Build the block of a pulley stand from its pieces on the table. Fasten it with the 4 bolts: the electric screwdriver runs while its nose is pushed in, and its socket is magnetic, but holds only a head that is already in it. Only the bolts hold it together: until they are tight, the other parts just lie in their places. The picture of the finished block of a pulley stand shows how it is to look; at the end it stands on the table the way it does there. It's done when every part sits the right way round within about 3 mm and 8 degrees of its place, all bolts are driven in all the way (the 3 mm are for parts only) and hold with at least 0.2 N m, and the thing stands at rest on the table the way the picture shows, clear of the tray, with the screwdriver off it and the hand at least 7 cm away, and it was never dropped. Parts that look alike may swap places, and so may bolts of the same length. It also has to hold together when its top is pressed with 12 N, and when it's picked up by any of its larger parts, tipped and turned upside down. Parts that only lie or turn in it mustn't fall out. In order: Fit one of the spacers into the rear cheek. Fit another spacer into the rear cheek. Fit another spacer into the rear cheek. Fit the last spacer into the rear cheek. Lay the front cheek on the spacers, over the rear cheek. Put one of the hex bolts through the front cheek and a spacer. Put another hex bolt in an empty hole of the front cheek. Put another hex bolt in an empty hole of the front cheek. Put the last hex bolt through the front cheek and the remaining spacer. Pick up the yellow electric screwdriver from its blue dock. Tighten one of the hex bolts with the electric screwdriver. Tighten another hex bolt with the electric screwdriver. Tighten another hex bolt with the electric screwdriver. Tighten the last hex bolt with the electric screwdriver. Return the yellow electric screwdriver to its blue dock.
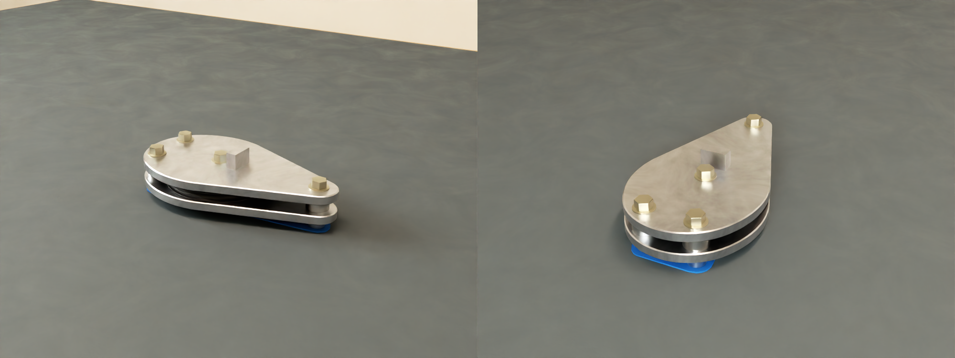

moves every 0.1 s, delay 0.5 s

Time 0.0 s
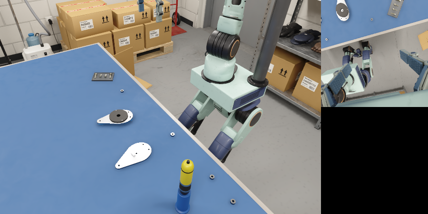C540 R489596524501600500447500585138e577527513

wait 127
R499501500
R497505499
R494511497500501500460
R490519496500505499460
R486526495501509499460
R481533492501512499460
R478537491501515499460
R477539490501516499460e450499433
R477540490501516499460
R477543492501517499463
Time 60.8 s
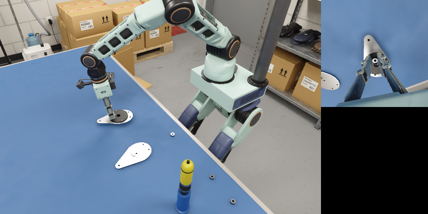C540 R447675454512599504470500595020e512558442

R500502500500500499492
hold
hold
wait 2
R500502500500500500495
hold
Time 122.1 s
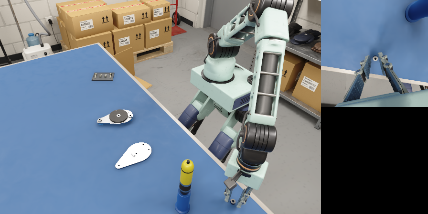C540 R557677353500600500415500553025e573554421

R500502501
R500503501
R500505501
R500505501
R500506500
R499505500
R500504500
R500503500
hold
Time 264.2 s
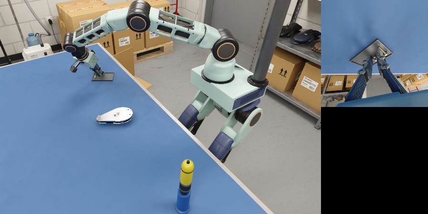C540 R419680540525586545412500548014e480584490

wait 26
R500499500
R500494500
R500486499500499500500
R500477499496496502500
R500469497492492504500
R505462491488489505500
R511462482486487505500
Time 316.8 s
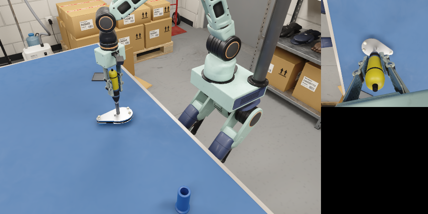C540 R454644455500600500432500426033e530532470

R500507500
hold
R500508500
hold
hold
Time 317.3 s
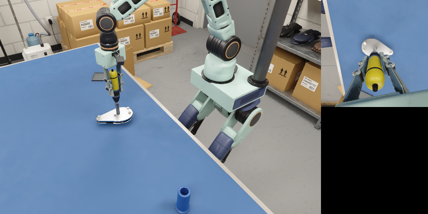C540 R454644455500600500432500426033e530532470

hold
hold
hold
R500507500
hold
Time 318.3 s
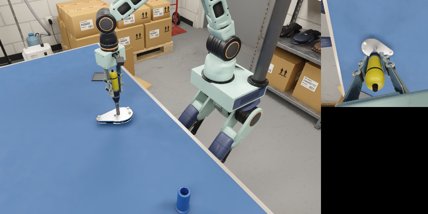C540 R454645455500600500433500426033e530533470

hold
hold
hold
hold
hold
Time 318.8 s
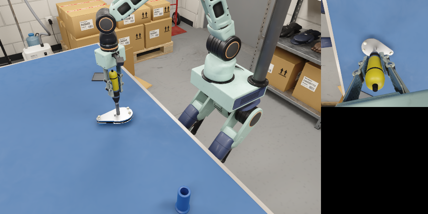C540 R454645455500600500432500426033e530533470

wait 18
R500506500
R501499500
R499490499
R492482496
R482479492
R471487490
R465496489
R467500489
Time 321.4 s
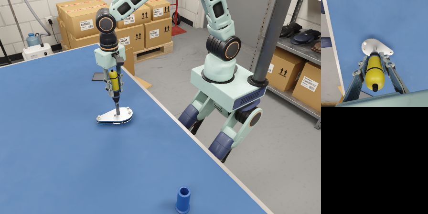C540 R454644455500600500432500426033e530532470

R474500491
R484502494
R492505496
R497504498
hold
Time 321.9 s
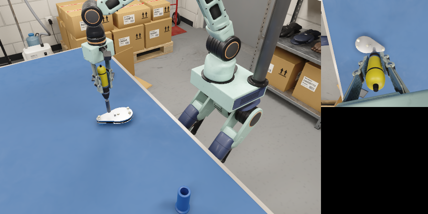C540 R443638451500600501432501426033e523536468

hold
hold
hold
hold
hold
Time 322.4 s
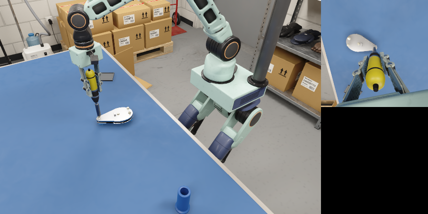C540 R435640448500600501432500426033e516541465

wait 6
R500501500
R499502500
R500502500
R500501500
R500501500
R500502500
R500499500
hold
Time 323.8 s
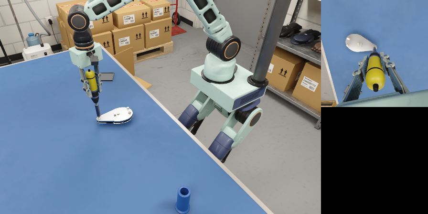C540 R434641448500600501432500426033e516542465

hold
hold
hold
hold
hold
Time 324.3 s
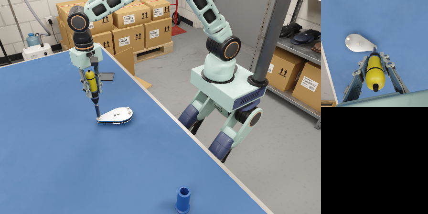C540 R434641448500600501432500426033e516542465

R499500500
R499500499
R499500498
R500500498
R502500500
R503501502
R502501502
R501501502
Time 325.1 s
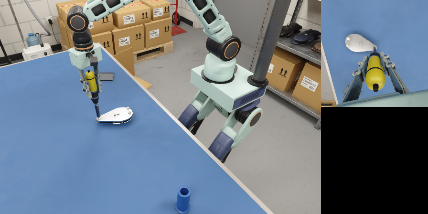C540 R434641448500600501432501426033e515542465

R500501502
R499501502
R497501501
R497500500
hold
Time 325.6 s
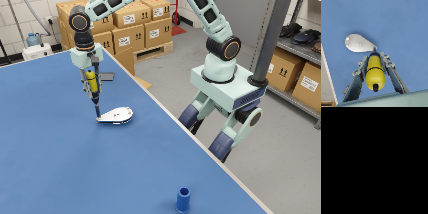C540 R435641448499600500432500426033e516541465

hold
hold
hold
hold
hold
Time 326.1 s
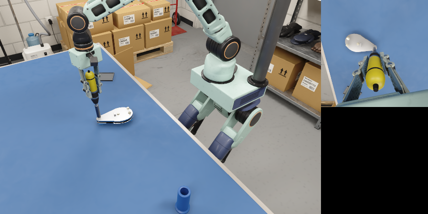C540 R434642448501600500432501426033e515542465

R500503500
R501507499
R501509499
R501508500
R500508500
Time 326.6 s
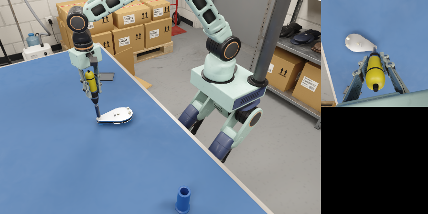C540 R434641448501600500432501426033e515542465

hold
R500508500
R500508500
hold
R500509500
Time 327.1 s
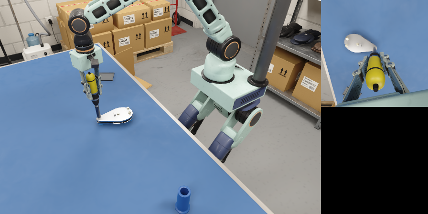C540 R434643448500600500432500426033e515542465

hold
hold
hold
hold
R500509500
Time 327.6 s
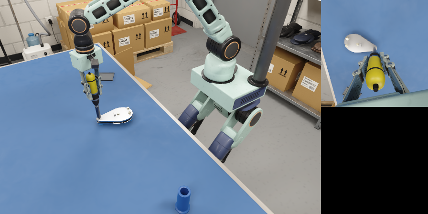C540 R434644448500600500432500426033e515543465

hold
hold
hold
hold
R500509500
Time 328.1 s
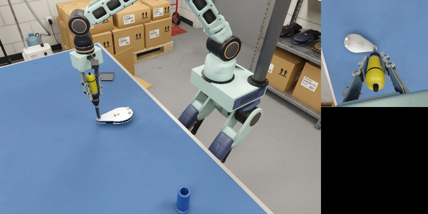C540 R434644448500600500432500426033e515543465

hold
hold
hold
R500509500
hold
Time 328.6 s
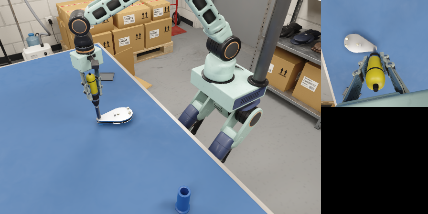C540 R434644448500600500432500426033e515543465

hold
R500509499
hold
hold
hold
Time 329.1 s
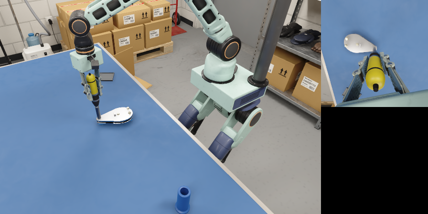C540 R434645448500600500432500426033e514543465

hold
R500508500
hold
hold
Re488500531
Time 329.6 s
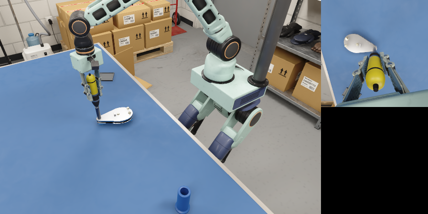C540 R434645448500600501432500426033e514543465

hold
R499504501
R499497500
R502488500
R506481502
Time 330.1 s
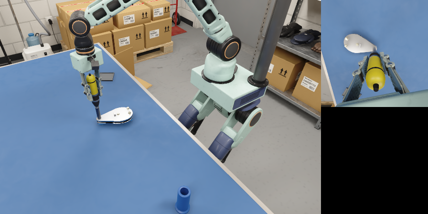C540 R434645448500600501432500426033e514543465

R517479508
R530488515
R537496518
R538499518
R535500517
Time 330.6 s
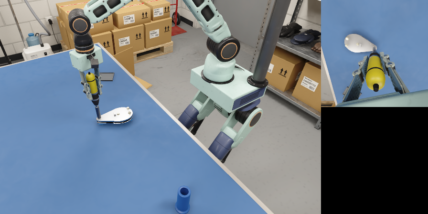C540 R435642448500600500432500426033e513542473

R531499516
R526499514
R522500511
R516502507
R509505504
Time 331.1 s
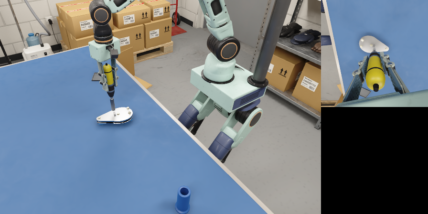C540 R452638456499600500432499426033e528532478

R503505502
hold
hold
hold
R501499500
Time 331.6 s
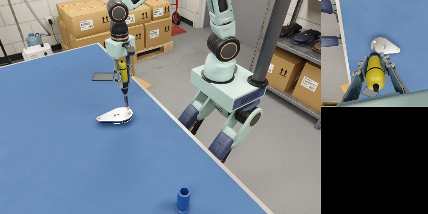C540 R464639462499600500432500426033e539528482

hold
hold
hold
hold
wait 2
R500500501
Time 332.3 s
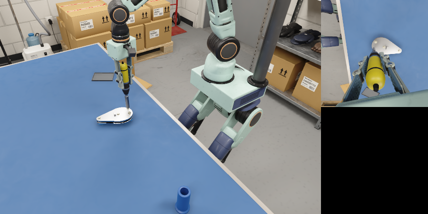C540 R464640462500600501432500426033e539528482

R500501501
R500502502
hold
R500501500
R500501500
R500499500
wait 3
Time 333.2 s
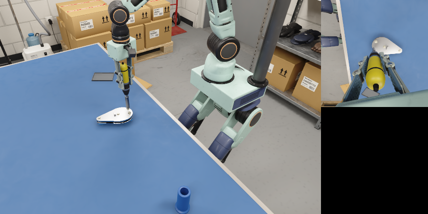C540 R464641463500600500432500426033e538528482

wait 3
R500499499
R499500499
R499501499
R501500499
R502499499
R503499500
R502499501
